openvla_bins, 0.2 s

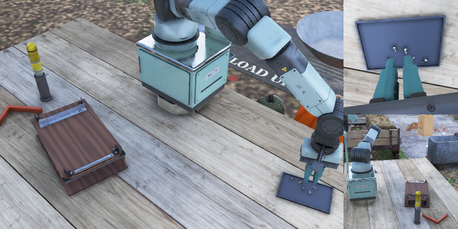R 395 175 1027, 1 75 66, -95 -20 23, 13. Camera 871, -1 -75 -66

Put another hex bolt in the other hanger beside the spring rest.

131 137 135 128 115 117 36
